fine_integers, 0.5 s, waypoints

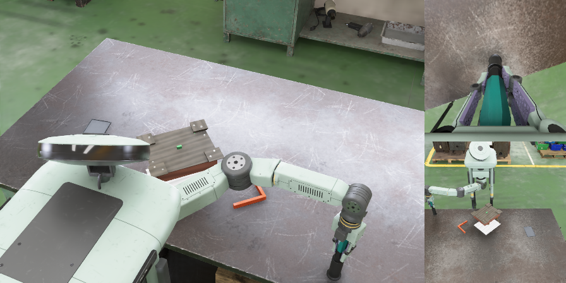R 487 -580 139, -3 1 -100, -39 -92 0, 27. Base. Camera -470 -560 1448, 67 29 -69, 39 -92 -1
48705,-57973,13945,-30757,6233,427,2670,0,0,0

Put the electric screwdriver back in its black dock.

48678,-57883,13945,-30744,6235,419,4294,1,2,0
